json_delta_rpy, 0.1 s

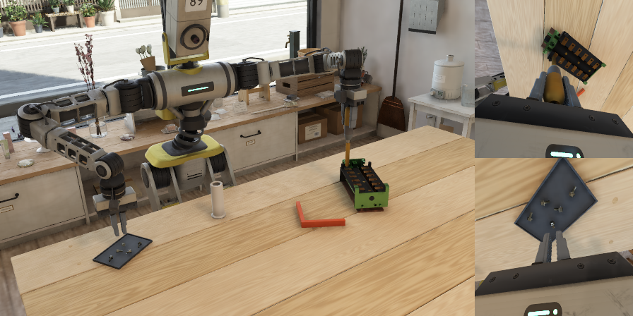R 322 -373 50, -3 0 -100, -2 -100 0, 11. L 405 403 240, 0 0 -100, 99 -10 0, 30. Base. Camera 1512 -602 760, -81 43 -40, 48 87 -5

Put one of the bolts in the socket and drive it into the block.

{"left": {"position": {"x": -0.3, "y": -0.1, "z": -0.3}, "grip": 0.18}}
